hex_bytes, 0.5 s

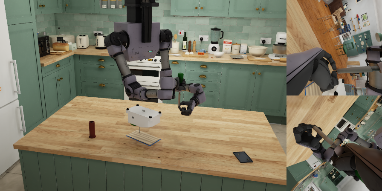R 296 513 1630, 95 11 28, -30 29 91, 0, tips 33 78 94, 26 110 122, 5 37 68, -11 31 65, -25 27 66. L 233 655 1624, -97 -6 -24, -18 -48 86, 0, tips 15 -37 108, 21 -53 110, 5 -44 67, -12 -41 60, -27 -39 54. Base. Camera 901, 0 33 94, 100 -1 0

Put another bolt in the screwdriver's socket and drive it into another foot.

800800800800800800FFF800800800800800800800800800800800800800800800800800800800800800E2D8008508008087A180080080285980180D84E80080C849800800800
